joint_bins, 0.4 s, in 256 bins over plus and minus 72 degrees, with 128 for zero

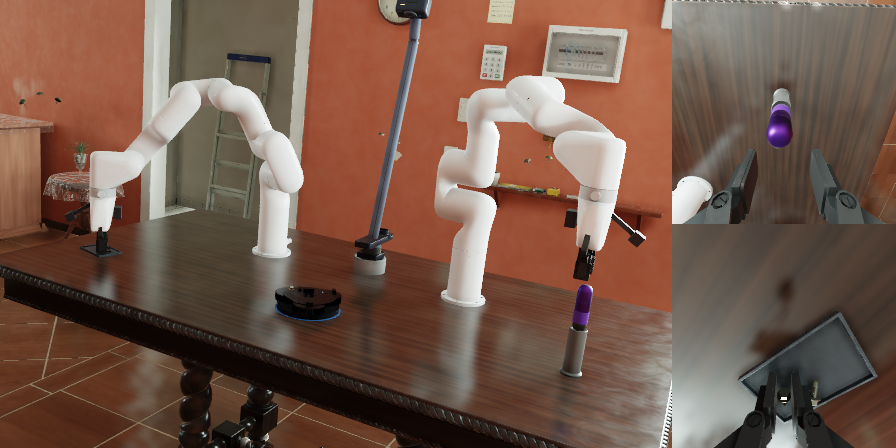R joints -31 29 -13 115 10 38 -1, 442 -699 31, 1 0 -100, -77 -64 0, 13. L joints 11 2 -60 112 2 67 -138, 384 682 252, 0 -1 -100, 100 3 0, 52. Camera 1949 877 649, -86 -45 -23, -48 88 9

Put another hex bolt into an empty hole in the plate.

130 119 126 128 125 137 131 0 128 128 128 128 128 128 128 148
